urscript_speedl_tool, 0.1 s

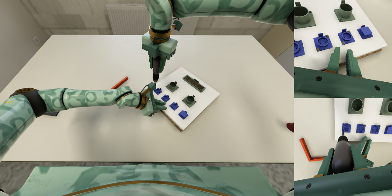R 40 308 344, 0 100 0, 82 0 -57, 34. L 81 466 244, 80 58 13, 16 0 -99, 15. Base. Head 0 58. Camera 513, 0 85 53, 100 0 0

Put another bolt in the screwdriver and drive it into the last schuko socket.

speedl(in_tool([0.009, 0.005, 0.004, 0.00, 0.00, 0.00]), a=5) # right
rq_move(255) # right
speedl(in_tool([0.000, 0.000, 0.000, 0.00, 0.00, 0.00]), a=5) # left
rq_move(220) # left
set_base([0.000, 0.000, 0.00])
set_head([0.00, 0.00])
